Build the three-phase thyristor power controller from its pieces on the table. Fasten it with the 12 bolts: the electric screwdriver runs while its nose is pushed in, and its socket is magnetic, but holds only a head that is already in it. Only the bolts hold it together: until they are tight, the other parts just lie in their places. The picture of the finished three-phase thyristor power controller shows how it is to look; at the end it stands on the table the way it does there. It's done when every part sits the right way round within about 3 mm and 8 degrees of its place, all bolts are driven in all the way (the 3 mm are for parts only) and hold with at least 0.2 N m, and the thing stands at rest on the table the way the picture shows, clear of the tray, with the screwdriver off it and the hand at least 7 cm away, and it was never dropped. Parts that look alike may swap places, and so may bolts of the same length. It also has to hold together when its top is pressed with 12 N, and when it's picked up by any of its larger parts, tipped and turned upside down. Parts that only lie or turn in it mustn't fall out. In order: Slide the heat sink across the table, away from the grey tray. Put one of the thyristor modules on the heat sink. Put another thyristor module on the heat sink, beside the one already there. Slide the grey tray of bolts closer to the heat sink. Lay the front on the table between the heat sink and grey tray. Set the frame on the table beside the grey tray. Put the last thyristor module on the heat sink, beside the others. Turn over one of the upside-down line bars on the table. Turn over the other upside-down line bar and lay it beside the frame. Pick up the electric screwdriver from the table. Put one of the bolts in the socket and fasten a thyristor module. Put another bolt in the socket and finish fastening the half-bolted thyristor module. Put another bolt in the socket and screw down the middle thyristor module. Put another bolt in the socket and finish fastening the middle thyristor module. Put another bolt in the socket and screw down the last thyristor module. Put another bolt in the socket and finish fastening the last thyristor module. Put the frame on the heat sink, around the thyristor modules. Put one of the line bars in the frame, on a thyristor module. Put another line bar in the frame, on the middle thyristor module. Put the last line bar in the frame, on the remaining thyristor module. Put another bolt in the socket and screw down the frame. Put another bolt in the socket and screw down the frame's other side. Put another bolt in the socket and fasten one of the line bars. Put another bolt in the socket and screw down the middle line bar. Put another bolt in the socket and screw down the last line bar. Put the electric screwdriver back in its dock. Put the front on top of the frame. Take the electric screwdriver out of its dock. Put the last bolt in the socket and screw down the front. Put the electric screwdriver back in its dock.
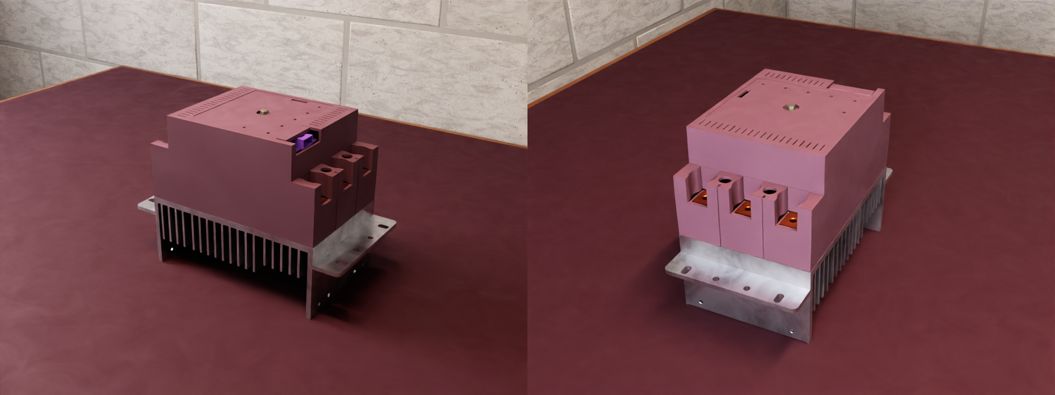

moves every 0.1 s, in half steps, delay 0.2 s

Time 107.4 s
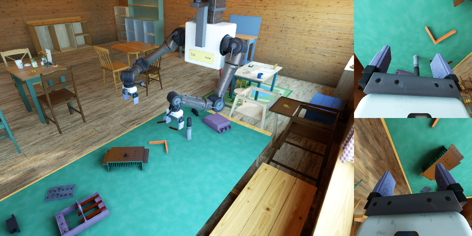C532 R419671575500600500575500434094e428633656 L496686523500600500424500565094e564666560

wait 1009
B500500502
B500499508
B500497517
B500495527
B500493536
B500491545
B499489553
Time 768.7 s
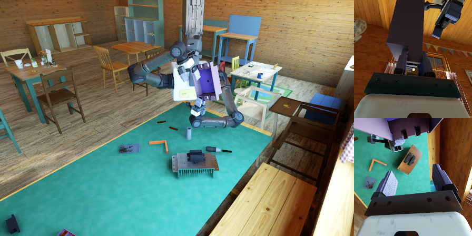C532 R517611527544590499569466436082e438613557 L536648545515402492433496426026e607707575

B506506428
B506507425
B506508423
B506509420
B506510418
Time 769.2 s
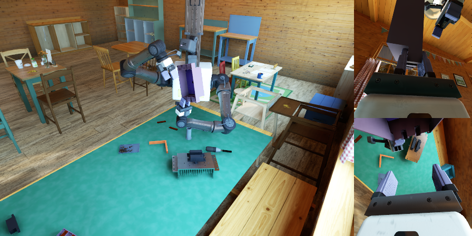C532 R488611531542590488550466420082e419613580 L511648543513402488416496446026e588707554

B506511416
B506511414
B505512413
B504513413
B503514412
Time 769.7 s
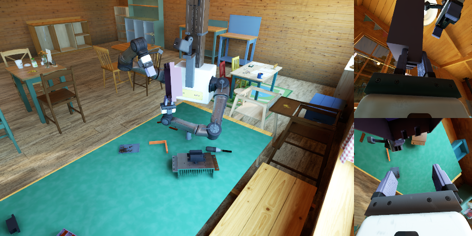C532 R459611545536590475523466409082e408613612 L484648550509402485404496474026e561707537

B503515410
B502515409
B501515409
B500514410
B499514410
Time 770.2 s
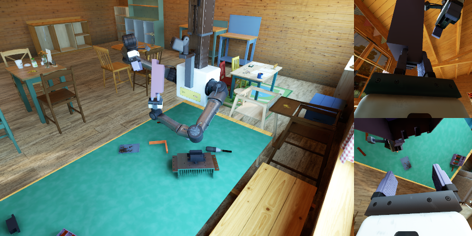C532 R437611569526590465493466406082e410613649 L462648566503402483400496506026e531707529

B497514411
B497514412
B497513413
B495512414
B494512415
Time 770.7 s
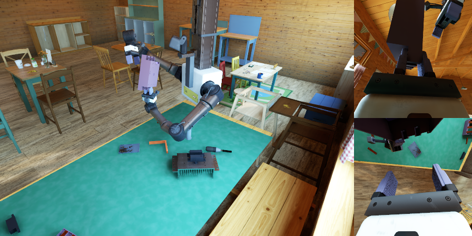C532 R425611602514590458463466414082e425613686 L448648591497402483408496538026e501707533

B495511416
B495510419
B494508422
B494508424
B494507426
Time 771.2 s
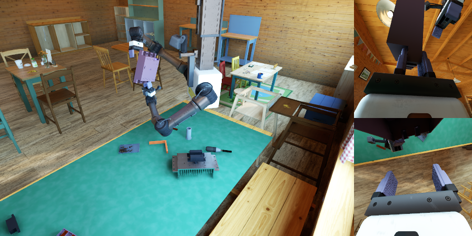C532 R425611632502590456441466427082e451613716 L444648615493402484422496562026e477707548

B494506429
B495505433
B495504436
B495503439
B496503442
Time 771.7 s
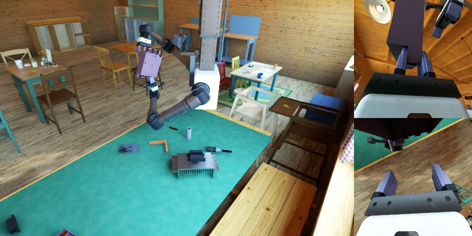C532 R433611662490590457423466445082e481613736 L447648641489402486441496580026e461707567

B496503447
B496502451
B497501454
B498501458
B498501463
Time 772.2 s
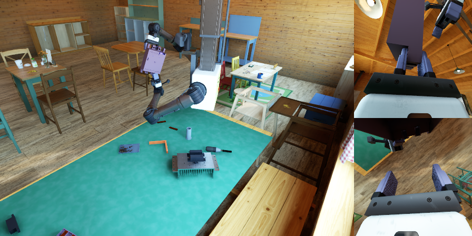C532 R446611686481590461413466464082e506613747 L455648662486402489460496592026e452707586

B498501467
B498501471
B498500476
L500498500 B499500481
B500501486
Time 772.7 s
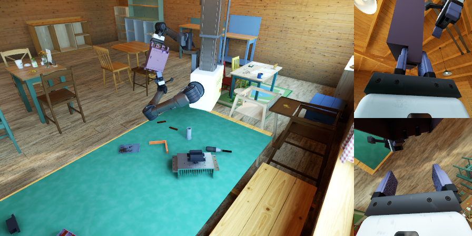C532 R455611699476590463409466475082e524613752 L461648674485402491472496596026e449707599

B500500490
hold
hold
hold
hold
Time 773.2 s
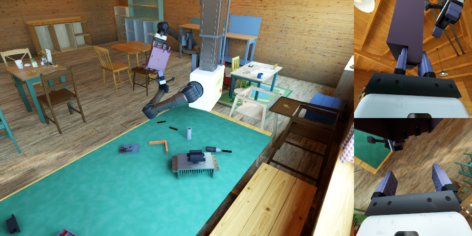C532 R459611703475590464409466478082e530613753 L463648678484402492475496597026e448707604

hold
hold
hold
hold
hold
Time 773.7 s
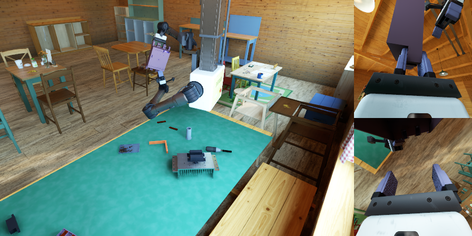C532 R458611703475590464409466478082e530613753 L463648678485402492475496597026e448707604

hold
hold
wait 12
L487486494500496500500
L469470487500492497500
L449450476502488494500
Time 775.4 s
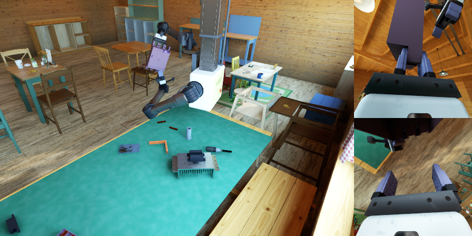C532 R458611703475590464409466478082e530613753 L463648678485402492475496597026e448707604

L436436468504486493500
L429430460506484492500
L428434458506484492500
L423438455505482491500e478468474
L417442449505480488500
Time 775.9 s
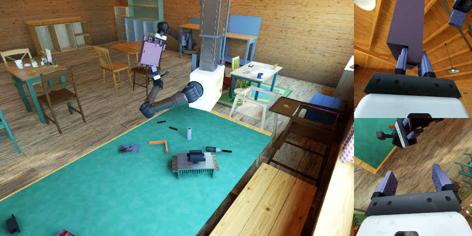C532 R458611703475590464409466478082e530613753 L450635671480403487465495593026e443702600

L417444444505480488500
L422448443505482488500e480474468
L422452441505482488500
L422454438505480488500
L421460435505480488500
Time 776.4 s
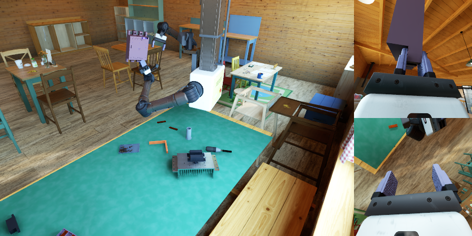C532 R458611703475590464409466478082e530613753 L427619656473407477448495585026e438695592

L423464433504482485500e488476464
L424468432504482485500
L425468427503480487500
L426470423502480486500
L427470419503482484500e492478457
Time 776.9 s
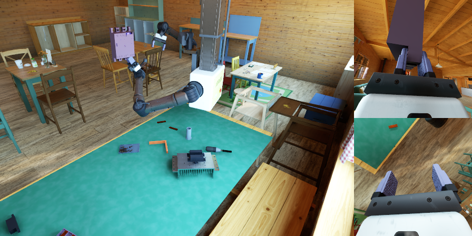C532 R458611703475590464409466478082e530613753 L407609639466412468433498575026e435689583

L430472418503482484500
L433474418502482486500
L434478417502482486500
L435480412501484483500e496480458
L439482411501484483500
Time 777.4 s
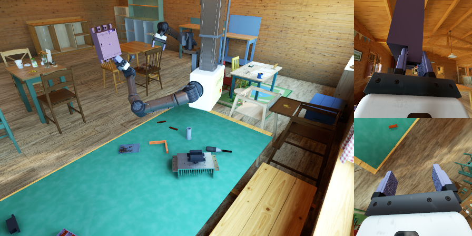C532 R458611703475590464409466478082e530613753 L388602617460418459422507562026e433684573

L443484409501484483500
L446488406501482483500e503482456
L447492404501482483500
L451494402500484482500
L454498402500486482500
